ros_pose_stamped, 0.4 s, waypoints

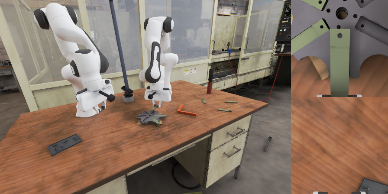R 466 -314 185, 2 8 -100, 55 -84 -6, 26. L 365 82 61, 20 -21 -96, -87 -49 -8, 18. Camera 1143 -393 473, -84 42 -35, 47 88 -6
right_pose: {position: {x: 0.4663, y: -0.3141, z: 0.1850}, orientation: {x: -0.958, y: -0.284, z: -0.020, w: 0.038}}
right_gripper: {position: 0.0258}
left_pose: {position: {x: 0.3647, y: 0.0816, z: 0.0614}, orientation: {x: 0.850, y: -0.505, z: 0.144, w: 0.040}}
left_gripper: {position: 0.0175}

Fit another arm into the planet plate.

right_pose: {position: {x: 0.4777, y: -0.3870, z: 0.1707}, orientation: {x: -0.959, y: -0.285, z: -0.004, w: 0.008}}
left_pose: {position: {x: 0.3623, y: 0.0830, z: 0.0472}, orientation: {x: 0.861, y: -0.491, z: 0.130, w: 0.033}}
left_gripper: {position: 0.0005}
